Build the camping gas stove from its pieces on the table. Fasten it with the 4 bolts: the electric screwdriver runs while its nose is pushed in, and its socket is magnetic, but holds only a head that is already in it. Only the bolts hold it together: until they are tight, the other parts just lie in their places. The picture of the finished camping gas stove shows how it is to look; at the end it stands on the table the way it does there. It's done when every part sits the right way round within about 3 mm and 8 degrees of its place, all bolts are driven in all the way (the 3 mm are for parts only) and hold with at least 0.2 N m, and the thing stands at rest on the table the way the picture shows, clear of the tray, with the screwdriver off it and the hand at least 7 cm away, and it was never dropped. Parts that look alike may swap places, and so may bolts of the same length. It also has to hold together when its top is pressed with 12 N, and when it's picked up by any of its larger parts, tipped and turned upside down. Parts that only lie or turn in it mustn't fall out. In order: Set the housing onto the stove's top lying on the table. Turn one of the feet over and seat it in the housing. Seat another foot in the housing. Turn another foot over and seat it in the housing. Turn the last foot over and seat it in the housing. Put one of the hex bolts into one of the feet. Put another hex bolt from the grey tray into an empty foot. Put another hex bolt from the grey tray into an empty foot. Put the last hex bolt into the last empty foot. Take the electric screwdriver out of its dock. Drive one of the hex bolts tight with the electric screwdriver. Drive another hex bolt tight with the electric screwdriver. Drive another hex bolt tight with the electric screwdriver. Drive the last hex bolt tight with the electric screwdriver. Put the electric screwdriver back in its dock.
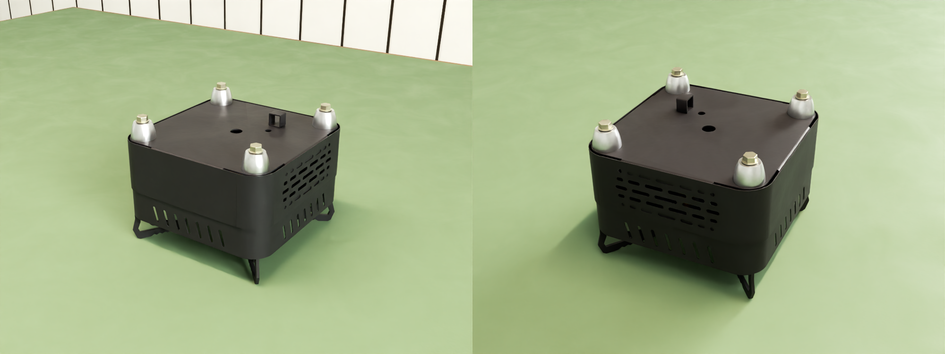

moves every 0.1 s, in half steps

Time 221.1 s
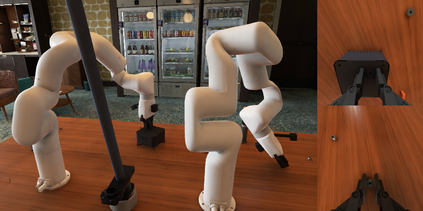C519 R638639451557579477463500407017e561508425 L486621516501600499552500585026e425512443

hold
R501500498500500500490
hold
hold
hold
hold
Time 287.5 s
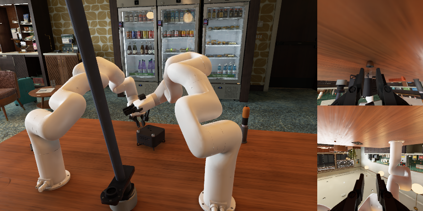C519 R455603526412526461540499408027e528537459 L472637555529578445588501548026e427550493

L500512500
L500510500
hold
hold
L500500500502500501485
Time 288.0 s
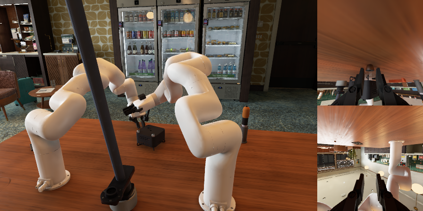C519 R455603526412526461540499408027e528537459 L472638555529578445588501548026e427551493

hold
hold
hold
hold
hold
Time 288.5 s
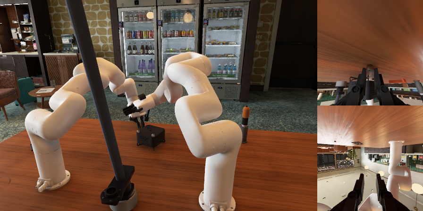C519 R455603526412526461540499408027e528537459 L472638555529579446588501548017e428550493

hold
L500500500498500499490
hold
L498500499500500500500
L500500500
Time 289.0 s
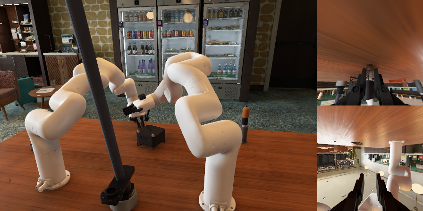C519 R455603526412526461540499408027e528537459 L472638555529579445588500548017e428550493

hold
hold
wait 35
R508498498500504500500 L500494500
R519494495500508500500 L498486499
R534486494500514500500 L501476498501502498500e503492495
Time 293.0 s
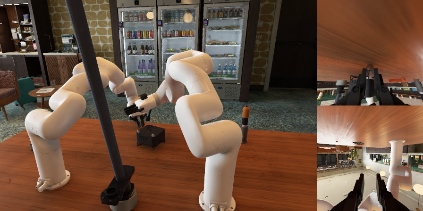C519 R458602525410526465536499407027e529534457 L472636555529579446588500548017e427550493

R545482489500518500500 L500470496499504497500
R561478487501524498500 L502464492498506492500
R573476482501528498500 L500460493496508486500
R581472480501530498500 L501466487496512479500
R581472480500530500500 L504472481494516474500
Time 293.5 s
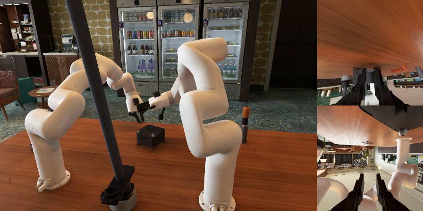C519 R477596521404527488512499401027e537518444 L472627552534573441591490540017e426546492

R578472481500530500500 L505474480494518471500
R580472482500532500500 L502476476494518471500
R564476482500528500500 L502478476495516469500
R551480488500524500500 L503478479496516467500
R535486492499518502500 L501478478495516465500
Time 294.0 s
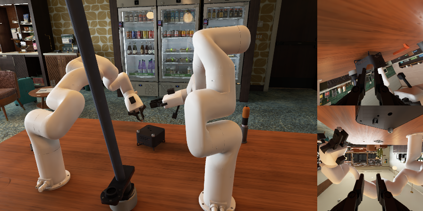C519 R494589517405526514485500401027e547508426 L473621546543559432590464526017e421544494

R515492497499512502500 L501476478497514466500
R494500499500508500500 L501478478497512466500
R486502504 L505476475497514466500
R485504503 L504478477499512467500
R491502504 L503476479500510465500e492498502
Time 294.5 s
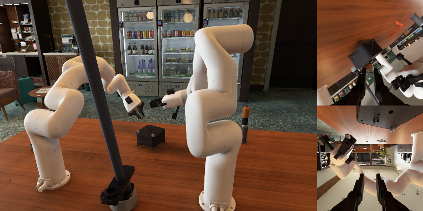C519 R493589517405526519480499402027e548506423 L474614540552543426576437517017e417543495

L502476480501510463500
L503478479498508464500
L501478478498508464500
L503478479500506465500
L504476477501504463500
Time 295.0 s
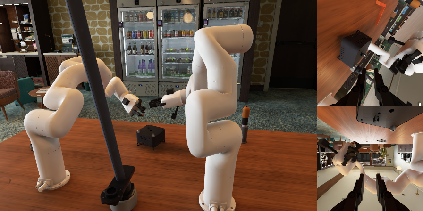C519 R493589517405526519480500402027e548507423 L475608534557524422551415512017e414542496

L502478476501504463500
L500480479502502464500
L503478479503502463500
L503476479502500462500
L501476478501500463500
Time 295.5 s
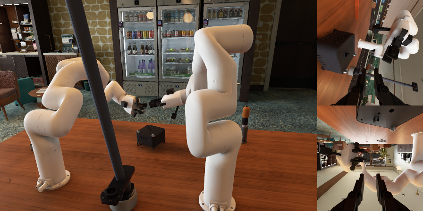C519 R493589517405526519480500402027e548507423 L476602528561505421519402509017e410540496

L500476479501498463500
L503474479502496464500
L506478478502496464500e499496497
L506478482503496467500
L512480479502496473500
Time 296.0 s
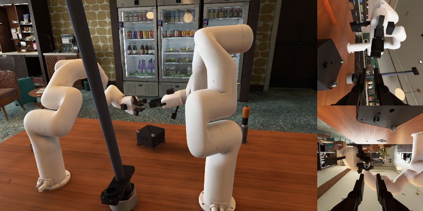C519 R493589517405526519480500402027e548507423 L477595522563487423487401506017e409539496

L517480482501496478500
L520484486500498484500
L518490489499500490500
L517494494
L514496496
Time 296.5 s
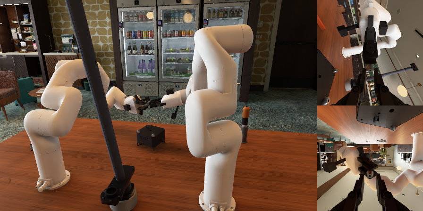C519 R493589517405526519480500402027e548507423 L482592519562480424476403506017e409539495

hold
L502500501500498500500
hold
hold
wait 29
R495502501
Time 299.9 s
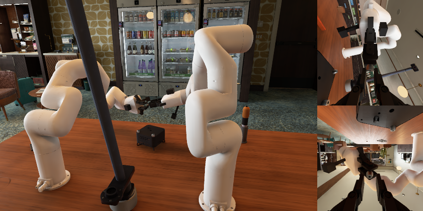C519 R493589517405526519480500402027e548507423 L482592519563480425476403506017e409538495

R491502504
R485504503
R486504504
R486504501497500501500
R491502504
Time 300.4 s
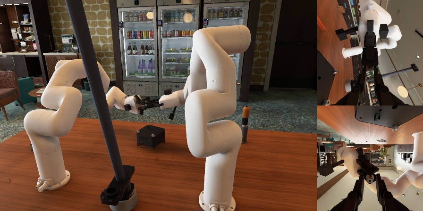C519 R489590518405526519480499402027e547507424 L482592519563480425476403506017e409538495

R495500501500500500500
hold
hold
R502502501500500500485
hold
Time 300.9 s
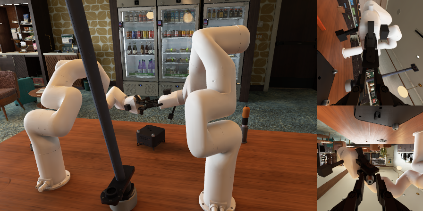C519 R489590518405526518481499402026e546507425 L482592519563480425476403506017e409538495

hold
R500498500
hold
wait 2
R500500500500500500490
hold
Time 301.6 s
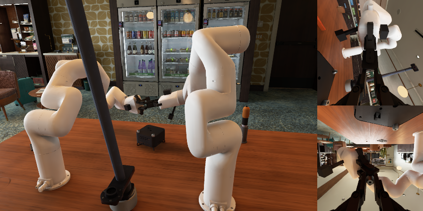C519 R489590518405526518481499402017e546507425 L482592519562480425476403506017e409538495

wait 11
L500500500500500500515
L500500500500500500509
hold
hold
hold
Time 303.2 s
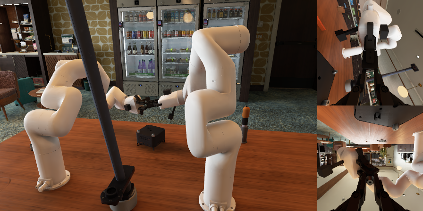C519 R489590518405526518481499402017e546507425 L482592519563480425476403506017e409538495

hold
hold
hold
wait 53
R505498499 L495502501
R511496497 L490502506
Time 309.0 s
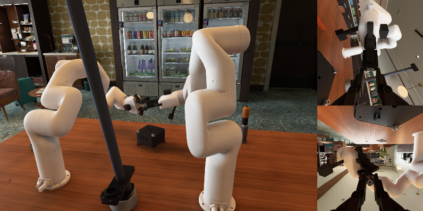C519 R489590518405526518481499402017e547507425 L482592520562480425476403506026e409538495

R518498497499500495500 L477506512501502503500
R519502495497500489500 L465510517503504506500
R520506493496500484500 L449514519506508510500
R520510493495500476500 L437514521506512513500
R517514494495500469500 L427518522508516518500
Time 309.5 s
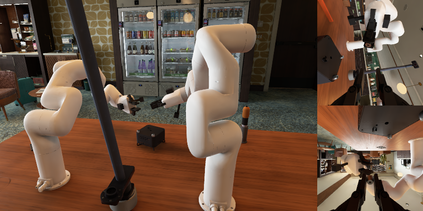C519 R495592517410540518480499402017e549506420 L469595524558489420485401503026e406540497

R513518494492500465500 L420522523509518524500
R510522494492500463500 L417522523513520526500
R511522497494500462500 L415522522514520527500e497518510
R512522495493500461500 L414522521515520530500
R510520494492500463500 L414522521515520530500
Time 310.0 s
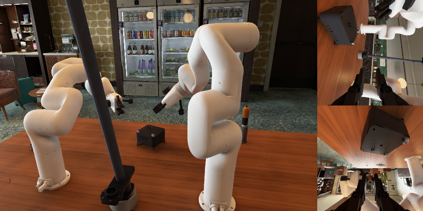C519 R498597515429569514480499402017e550505415 L446601530544512411510401491026e403544500

R510520494492500463500 L414524521513520529500
R513522494493500461500 L412526520515520530500
R510520494494498462500 L415524522518518529500
R510520494493500464500 L417524523518516529500
R513522494492500463500 L411524525520516530500
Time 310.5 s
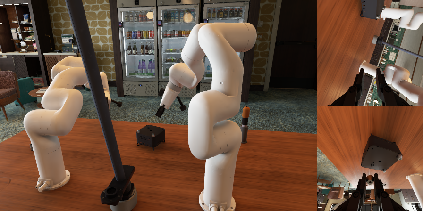C519 R502603514457590509479499402016e548504415 L422608536524535409534410474026e401548502

R511522493492500463500 L414522524520516530500
R513522494492500463500 L415522522520514530500
R511520493492500463500 L415522522521514528500e511488493
R511524493492500465500 L414522524522514529500
R509524496494498471500 L416520525523512527500
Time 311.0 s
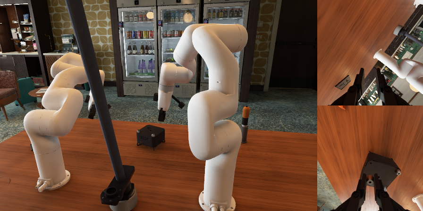C519 R505609512489599502479500402016e544506419 L399614542501554416552428454026e402545501

R508532498495500476500 L410522527523512527500
R505534496496500484500 L413520526523512527500
R502534497497500489500e478508515 L414522524526512527500
R500528500500500496500 L413522523527510525500
R502522501 L413522526529510526500
